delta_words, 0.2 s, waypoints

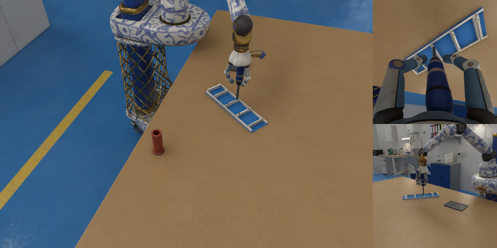R 213 927 1192, 3 100 -4, -47 -2 -88, 38, tips 0 -26 147, 24 13 147, -23 14 147. Base. Camera 1056, -1 71 71, 100 1 0

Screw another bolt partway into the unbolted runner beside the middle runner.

R right 2 up 1 near 1 tipnear 1 tipright 1 close 13t500506497i491495496m510494496 B500500500
